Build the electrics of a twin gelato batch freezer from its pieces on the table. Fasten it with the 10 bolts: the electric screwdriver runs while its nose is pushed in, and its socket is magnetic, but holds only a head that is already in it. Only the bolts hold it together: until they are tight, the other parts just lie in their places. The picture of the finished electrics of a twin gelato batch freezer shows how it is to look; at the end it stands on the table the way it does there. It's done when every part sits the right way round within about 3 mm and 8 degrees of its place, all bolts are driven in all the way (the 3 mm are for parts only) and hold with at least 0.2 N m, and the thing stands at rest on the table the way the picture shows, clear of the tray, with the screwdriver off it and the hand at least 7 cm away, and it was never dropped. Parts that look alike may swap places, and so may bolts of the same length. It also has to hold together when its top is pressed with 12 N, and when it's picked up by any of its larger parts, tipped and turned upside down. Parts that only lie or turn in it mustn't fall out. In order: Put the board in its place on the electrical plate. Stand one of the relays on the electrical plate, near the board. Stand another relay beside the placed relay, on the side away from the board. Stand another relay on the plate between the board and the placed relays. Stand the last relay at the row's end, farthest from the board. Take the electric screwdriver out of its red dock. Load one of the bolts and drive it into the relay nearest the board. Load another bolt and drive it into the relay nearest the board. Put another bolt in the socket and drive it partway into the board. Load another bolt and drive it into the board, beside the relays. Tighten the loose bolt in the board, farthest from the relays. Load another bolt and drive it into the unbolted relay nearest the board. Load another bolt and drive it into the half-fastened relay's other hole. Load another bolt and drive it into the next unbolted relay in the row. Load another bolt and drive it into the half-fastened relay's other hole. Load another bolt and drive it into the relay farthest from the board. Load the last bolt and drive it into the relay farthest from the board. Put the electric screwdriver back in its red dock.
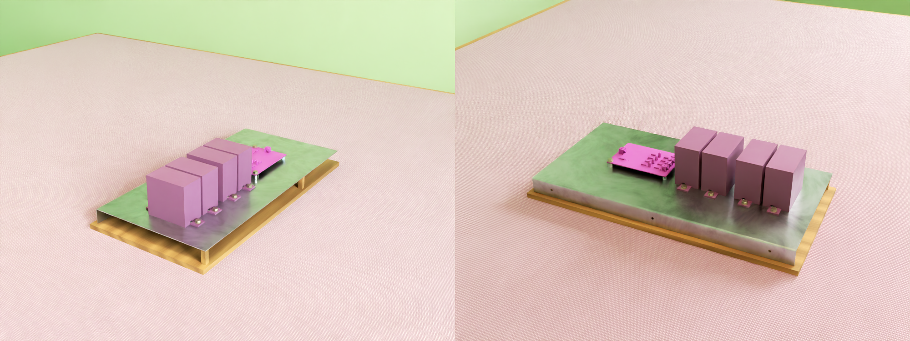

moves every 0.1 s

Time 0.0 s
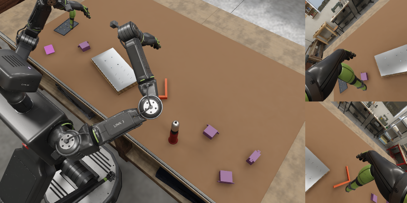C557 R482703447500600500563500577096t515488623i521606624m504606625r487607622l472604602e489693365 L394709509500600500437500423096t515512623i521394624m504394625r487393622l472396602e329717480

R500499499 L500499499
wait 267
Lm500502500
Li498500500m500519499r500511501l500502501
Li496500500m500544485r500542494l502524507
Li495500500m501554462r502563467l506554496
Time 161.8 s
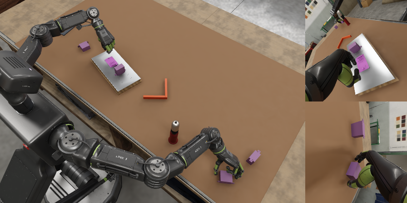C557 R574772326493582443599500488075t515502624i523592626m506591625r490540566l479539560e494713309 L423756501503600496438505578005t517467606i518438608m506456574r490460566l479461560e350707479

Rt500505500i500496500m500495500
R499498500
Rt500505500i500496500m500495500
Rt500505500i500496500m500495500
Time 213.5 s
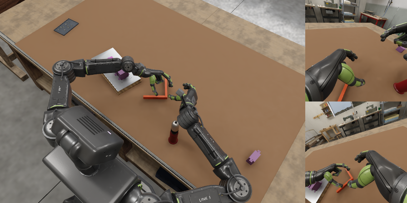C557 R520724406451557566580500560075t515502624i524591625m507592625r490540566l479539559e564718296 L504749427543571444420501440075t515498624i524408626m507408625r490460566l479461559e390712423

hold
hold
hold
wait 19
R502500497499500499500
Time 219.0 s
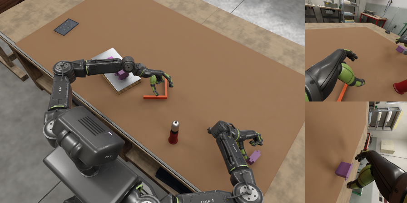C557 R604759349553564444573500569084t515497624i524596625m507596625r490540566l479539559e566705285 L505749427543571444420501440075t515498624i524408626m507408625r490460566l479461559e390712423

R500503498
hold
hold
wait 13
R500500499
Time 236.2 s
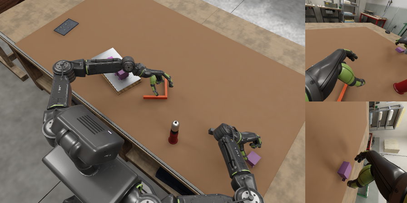C557 R604762348549571449572500569075t515502625i524591625m507592626r490540566l479539560e567707282 L505749426543571444420501440075t515498624i524408626m507408625r490460566l479461559e390711423

R501506498
R503512497
R504516496
R503517496
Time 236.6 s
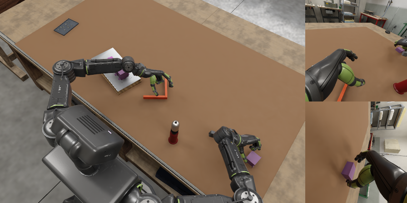C557 R606768347549571449572500569075t515502625i524591625m507592626r490540566l479539560e567709282 L505749427543571444420501440075t515498624i524408626m507408625r490460566l479461559e390711423

R501514497
R500510498
R499506499
hold
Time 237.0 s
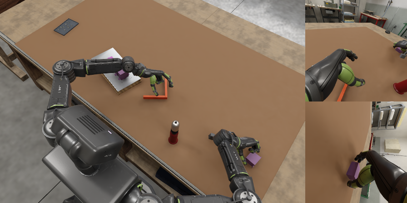C557 R606772347549571449572500569075t515502625i524591625m507592626r490540566l479539560e567711282 L505749426543571444420501440075t515498624i524408626m507408625r490460566l479461559e390711423

hold
Rt500504500i500495500m500496500
hold
Rt500504500i500495500m500495500
Rt500504500i500495500m500495500
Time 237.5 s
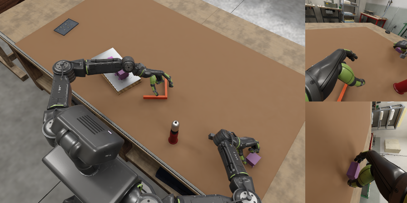C557 R606772347549571449572500569067t515505625i524586625m507588626r490540566l479539560e567712282 L505749426543571444420501440075t515498624i524408626m507408625r490460566l479461559e390711423

Rt500504500i500495500m500495500
Rt500504500i500495500m500495500
Rt500504500i500495500m500495500
Rt500504500i500495500m500495500
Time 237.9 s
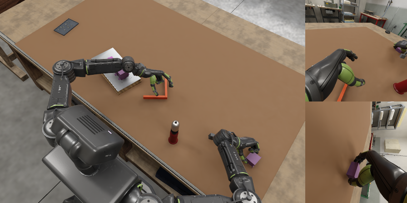C557 R606772347549571449572500569056t515510625i524580625m507581626r490540566l479539560e567711282 L505749426543571444420501440075t515498624i524408626m507408625r490460566l479461559e390711423

Rt500504500i500495500m500494500
Rt500504500i500495500m500494500
Rt500499500i500501500m500494500
Rt500503500i500499500m500498499
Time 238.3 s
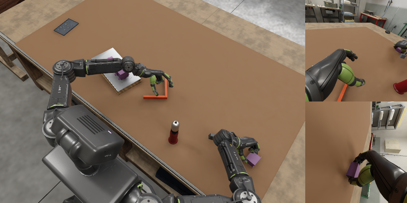C557 R606772347549571449572500569050t515511625i524577625m507575626r490540566l479539560e567711282 L505749427543571444420501440075t515498624i524408626m507408625r490460566l479461559e390711423

Rt500509499i499497499m500497498r500500498l500501498
Rt501515498i499493499m499495498r500500497l500500497
hold
Rt501514498i500493499m500493498r500500497l501500497
Rr500500497
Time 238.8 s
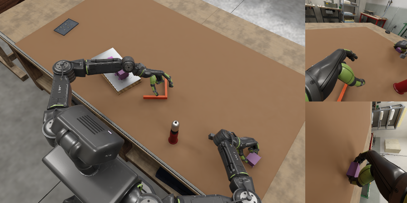C557 R606772347549571449572500569047t515514624i524576625m506576625r491540562l479539557e567711282 L505749426543571444420501440075t515498624i524408626m507408625r490460566l479461559e390711423

Rl501501498
Rr500500497l500500498
Rl500500498
Rr499501497l500500498
Rl500501498
R499498500
R499493500r500501499l500501499e500494502
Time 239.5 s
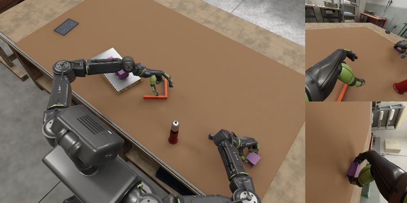C557 R606772347549571449572500569047t516514624i524576625m507576625r490541557l479540552e567711282 L505749426543571444420501440075t515498624i524408626m507408625r490460566l479461559e390711423

R499487500l500501499 Le501503500
R499478499t500514498r500501499
R499470498r500501499e501488497
R500458499r500502499l500501500
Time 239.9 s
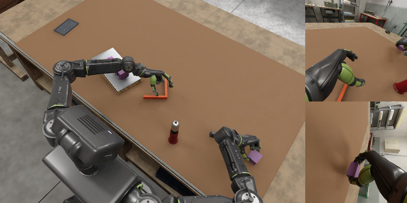C557 R606764347549571449572500569047t515514624i524576625m507576625r490542556l478541551e567707280 L505749426543571444420501440075t515498624i524408626m507408625r490460566l479461559e390712423

R498453498m499493499
R498449499
R499446499e498479498
R499448499 Le501500500
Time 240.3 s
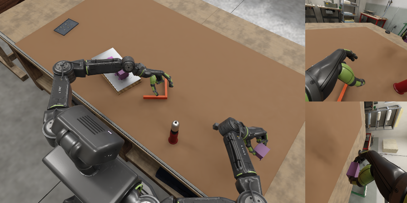C557 R606743346549571449572499569047t515514624i524576625m506576626r490543556l478542551e567699278 L505749427543571444420501440075t515498624i524408626m507408625r490460566l479461559e390713423

R499451499e498481501
R500456501500501500500
R499468499
R499475500
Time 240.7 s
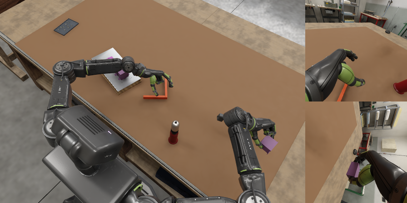C557 R606725346548571449573500569047t515514624i524576625m506576626r490543556l478542551e566692278 L505749427543571444420501440075t515498624i524408626m507408625r490460566l479461559e390712423

R499483500
R499492500
hold
hold
hold
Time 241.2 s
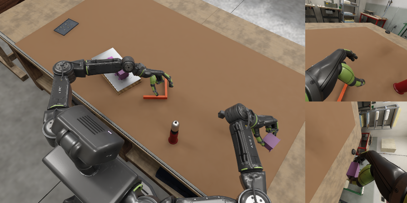C557 R605721347548571449573500569047t515514624i524576625m506576626r490543556l478542551e565691279 L505749426543571444420501440075t515498624i524408626m507408625r490460566l479461559e390712423

hold
R499498499 B498504500
B494512500
B489522500
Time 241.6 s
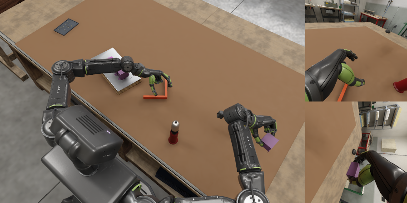C557 R603721347548571449573500568047t515514624i524576625m506576626r490543556l478542551e563691279 L502749427542571444420501440075t515498624i524408626m507408625r490460566l479461559e388712424

B485533500
B480542500
B476549500
B474554500
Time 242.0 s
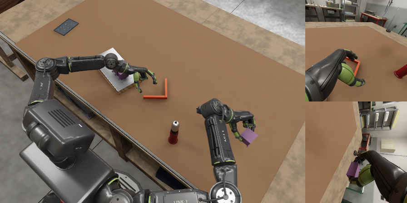C557 R581720352549571449573500569047t515514624i524576625m506576626r490543556l478542551e545691283 L481749432543571444420501440075t515498624i524408626m507408625r490460566l479461559e369712428

R500499499 B473558500
B472559500
B472558500
B474556500
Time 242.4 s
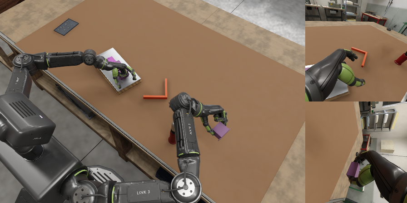C557 R554720359549571449573500569047t515514624i524576625m506576626r490543556l478542551e518691290 L454749439543571444420501440075t515498624i524408626m507408625r490460566l479461559e342712435

B476551500
B479544500
Ri499493499 B483535500
B488526500
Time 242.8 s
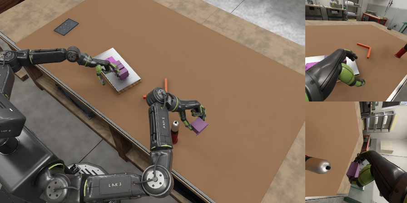C557 R535720364549570448573500569047t515514624i524576625m506576626r490543556l478542551e497691295 L434749444543571444420501440075t515498624i524408626m507408625r490460566l479461559e322712440

B493516500
hold
hold
Rt499513498
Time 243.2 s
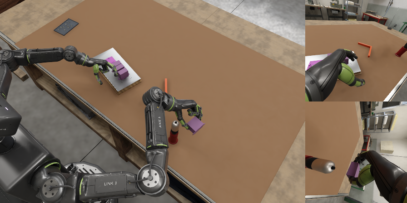C557 R533721364548571448573500568047t515514624i524576625m506576626r490543556l478542551e493691296 L432749444543571444420501440075t515498624i524408626m507408625r490460566l479461559e317712441

hold
hold
Rt501514499
hold
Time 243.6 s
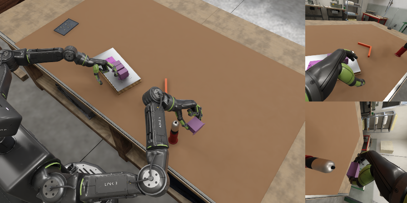C557 R533721364548571449573500569047t514514624i524576625m506576626r490543556l478542551e493691296 L432749444543571444420501440075t515498624i524408626m507408625r490460566l479461559e317712441

hold
hold
hold
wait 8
R497497501501500501500 L496497500501500500500
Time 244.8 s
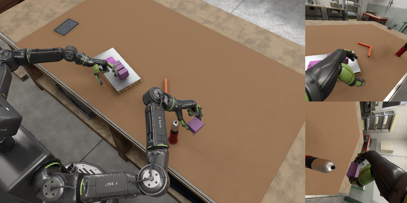C557 R533721364548571449573500569047t515514625i524576625m506576626r490543556l478542551e493691296 L432749444543571444420501440075t515498624i524408626m507408625r490460566l479461559e317712441

R495495505502500502500 L491494500502500501500
R491490511504500503500 L482489501505501503500
R486487517507500504500 L473483502508502504500
R479484522510501506500 L465479505509502505500
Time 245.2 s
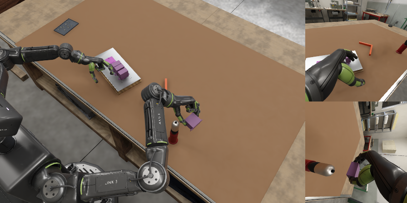C557 R529718369545576453573499569047t515514625i524576625m506576626r490543556l478542551e492690299 L425745445539576449419502441075t515498625i524408626m507408625r490460566l479461559e311709440

R474481526512501508500 L460477507510503506500
R472481531513501510500 L459476507511503506500
R472484534514501511500e495492522 L460475506511503506500
R472488534514500511500m500493498 L460476506511503507500
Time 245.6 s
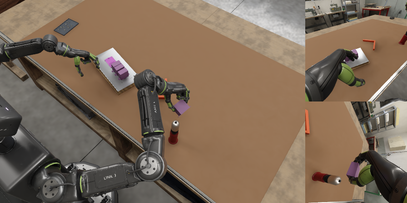C557 R517711383532589468574497567047t515514625i524576625m506576626r490543556l478542551e490687308 L407735449531587460417504445075t515498625i524408626m507408625r490460566l479461559e299704436

R471491534514500511500 L459477506511503507500
R471495533515501511500 L458477505511503507500
R471497533515501511500 L458475505510503507500
R472499533515501511500e495503517 L459475505510503507500
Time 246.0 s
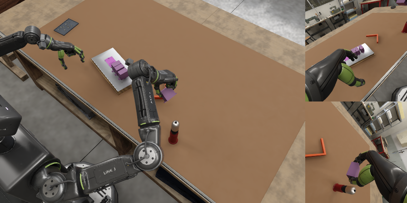C557 R506709397519597486575495566047t515514625i524576625m506576626r490543556l478542551e489687316 L391727451522594473415505448075t515498625i524408626m507408625r490460566l479461559e288701430

R471499534515501511500 L460476504510504507500e482495488
R471499533514501512500 L460477504510504508500
R471498533515501512500 L460477505511503508500
R471501533515501512500t501514498 L461480504510503507500
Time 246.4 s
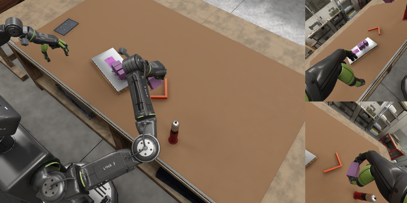C557 R491709414499600509578495563047t515514625i524576625m506576626r490543556l478542551e487689323 L371716455509599489412503453075t515498625i524408626m507408625r490460566l479461559e280700425

R471499533515501511500i499493499 L465480502509503506500
R472501533514501511500 L472483501507502506500
R473505533513500511500 L482488501505502504500
R475511531513500511500 L491492500502501503500
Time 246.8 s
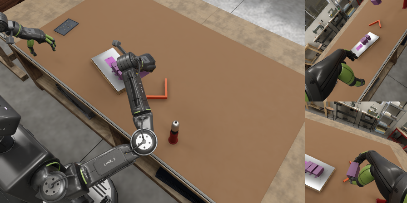C557 R477710430483594529579496561047t515514624i523576625m506576626r490543556l478542551e484694331 L358710456501600499410501457075t515498625i524408626m507408625r490460566l479461559e276700421

R476518527512501510500e496519511 L497496499
R477525523511501509500
R479532521510500508500
R480537520510500508500
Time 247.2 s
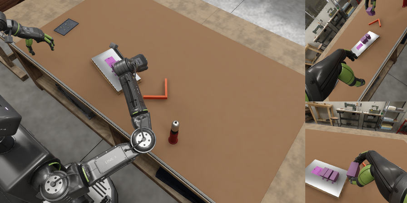C557 R467721442470585543580497560047t515514624i523576625m506576625r490543556l478542551e482704335 L357709456500600499410500457075t515498625i524408626m507408625r490460566l479461559e277700422

R481541520509501508500
R483541518508501507500e493529507
R485540516507500506500
R488536513506500504500
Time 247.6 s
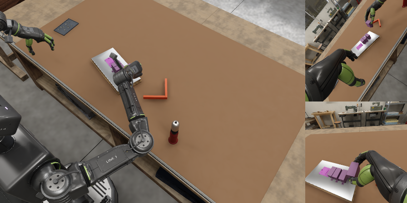C557 R459738451462576553580499559047t515514624i523576625m506576625r490543556l478542551e480718338 L357709457500600499410500457075t515498625i524408626m507408625r490460566l479461559e277700422

R491533510505501503500
R494528506503501502500
R496525503502500501500t502514498
R498520502501500501500e496509502
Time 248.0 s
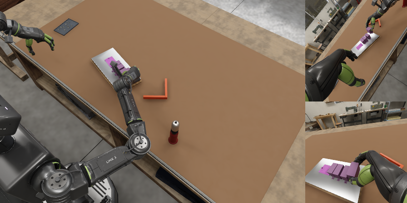C557 R456751455460572557581499559046t515514624i523576625m506576625r490543556l478542551e476727339 L357709456500600499410500457075t515498625i524408626m507408625r490460566l479461559e277700422

R499517502
R500511501t501514498
R500508500
R500503499
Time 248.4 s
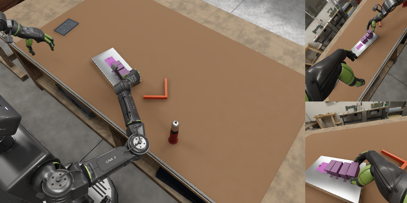C557 R455757456459571557581499559046t515514624i523576625m506576625r490543556l478542551e475729339 L357709457500600499410500457075t515498625i524408626m507408625r490460566l479461559e277700422

hold
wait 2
L500499499
Rt500514498
hold
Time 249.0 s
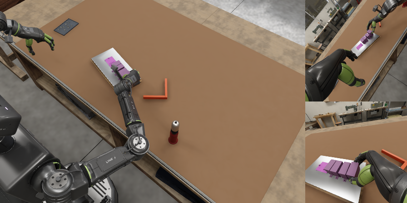C557 R455758456459572557581499559046t515514624i523576625m506576625r490543556l478542551e475730339 L357709457500600499410500457075t515498625i524408626m507408625r490460566l479461559e277700422

hold
hold
hold
hold
R500499499
hold
Rt501514498
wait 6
R500499499
R500500500
R500501501
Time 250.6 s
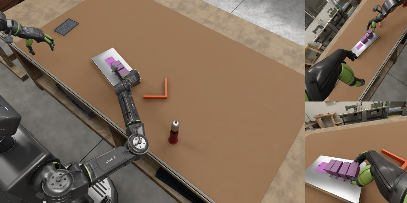C557 R455758456459572557581499559046t515514624i523575625m506576625r490543556l478542551e475730340 L357709457500600499410500457075t515498625i524408626m507408625r490460566l479461559e277700422

R500502501500499500500t502514498
R499502501
R499502501
R500502501
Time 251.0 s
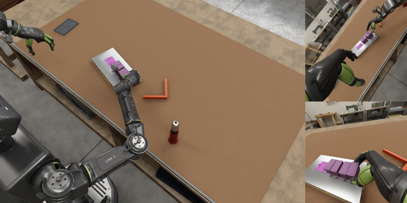C557 R455760457459572556580499559046t515514624i523576625m506576625r490543556l478542551e474730341 L357709457500600499410500457075t515498625i524408626m507408625r490460566l479461559e277700422

R501502500t501514498
R500501499
R500501498
R500502498
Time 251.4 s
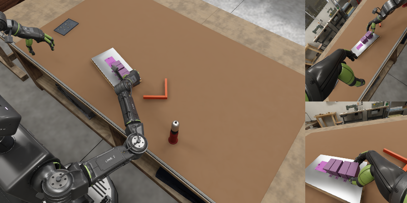C557 R455761458459572556580499559046t515514624i523576625m506575625r490543556l478542551e474731341 L357709457500600499410500457075t515498625i524408626m507408625r490460566l479461559e277700422

Rt500514498
R500501499
R500502500
R500499499
hold
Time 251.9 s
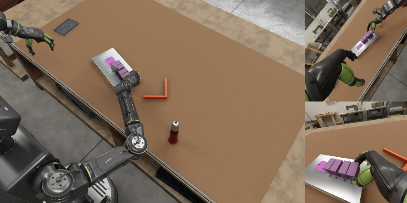C557 R455761457459572556580499559044t515516624i523574625m506574625r490544556l478542551e474731341 L357709457500600499410500457075t515498625i524408626m507408625r490460566l479461559e277700422

Ri500493499m500493498
Rt501513499i500493500m500493499
hold
Ri499494499
hold
Rt501513498
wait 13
Rt501509499i500496500m500496499
Rt500503500i500499500m500499500
Rt500499500i500501500m500501500
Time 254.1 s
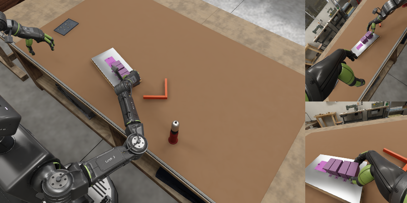C557 R455761457459572556580499559042t515516625i524573626m507573626r490544555l478542551e474731341 L357709457500600499410500457075t515498625i524408626m507408625r490460566l479461559e277700422

Rt500497500i500503500m500503500
Rt500494500i500506500m500507500
Rt500484500i500517500m500518500r500498504l500498504
Rt500488500m500515500r500499505
